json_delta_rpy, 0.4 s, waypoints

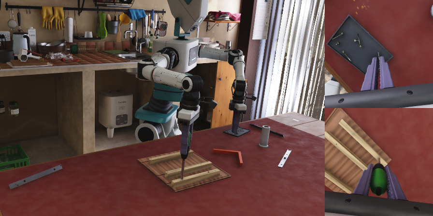R 309 -733 160, -2 -2 -100, -5 -100 3, 30. L 428 -58 26, 0 0 -100, 47 -88 0, 6. Base. Camera 589 -1949 702, -29 91 -29, 95 31 5

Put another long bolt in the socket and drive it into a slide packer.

{"right": {"position": {"x": 0.0, "y": 0.0, "z": -4.0}, "rotation": {"roll": 0.1, "pitch": -0.1, "yaw": 0.0}, "grip": 0.00}, "left": {"position": {"x": -0.3, "y": 0.6, "z": -8.2}, "rotation": {"roll": 0.0, "pitch": 0.0, "yaw": -1.0}, "grip": 0.06}, "base": {"forward": -0.1, "left": 0.0, "turn_left": 0.0}}
